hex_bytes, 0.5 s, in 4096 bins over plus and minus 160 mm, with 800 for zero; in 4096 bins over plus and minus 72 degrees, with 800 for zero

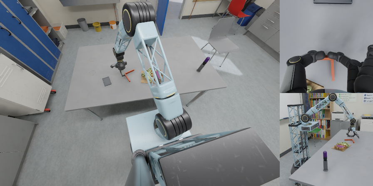R -201 827 700, -5 99 -9, -40 6 91, 5, tips 0 -15 157, 30 124 157, 0 13 160, -30 124 157. Base. Camera 875, 0 88 48, 100 0 0

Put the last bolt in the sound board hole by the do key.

CEB8DF90677D84141FF6B800800800800800800800800800800800800800800800
